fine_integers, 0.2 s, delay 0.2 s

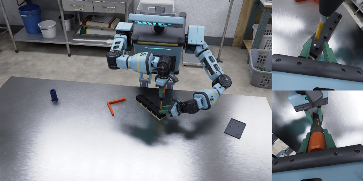R 477 59 194, 1 1 -100, 94 -34 0, 33. L 475 69 55, -29 -82 -50, -94 34 0, 33. Base. Camera 1673 74 1133, -78 -11 -61, -14 99 0
47717,5854,19441,-25689,-18081,-136,3326,47486,6947,5453,12560,-17830,7234,3283,0,0,0

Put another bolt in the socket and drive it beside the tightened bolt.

47270,5518,20427,-27179,-15768,-133,23,48412,9153,7645,12559,-17832,7236,3283,1,-15,0
